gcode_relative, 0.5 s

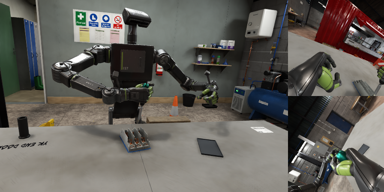R 401 57 265, -66 74 13, 74 67 -5, 0, tips 35 64 103, 20 38 67, 6 36 67, -9 33 63, -22 31 60. L 433 331 207, 26 -89 -38, -96 -21 -17, 9, tips 18 -30 106, 18 -64 108, 6 -44 74, -10 -40 66, -21 -39 60. Base. Camera 1237 -176 441, -94 22 -25, 21 98 6

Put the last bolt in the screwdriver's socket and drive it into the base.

T1 G91 G1 X-1.9 Y-9.3 Z-43.9 A-0.4 B0.8 C0.2 S0.0
T1 M100 (little) 0.8 0.9 0.9
T2 G91 G1 X0.7 Y6.6 Z2.3 A1.4 B0.0 C-0.4 S9.5
